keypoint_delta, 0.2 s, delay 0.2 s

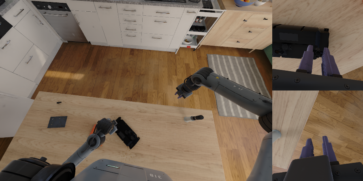R 336 687 238, 0 100 0, -50 0 87, 24. L -173 741 7, -1 100 1, -65 -2 76, 23. Base. Head 10 68. Camera 864, 0 93 38, 100 0 0

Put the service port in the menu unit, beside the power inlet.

R500500500 L579512466516500483487499519 B500500500 E501500
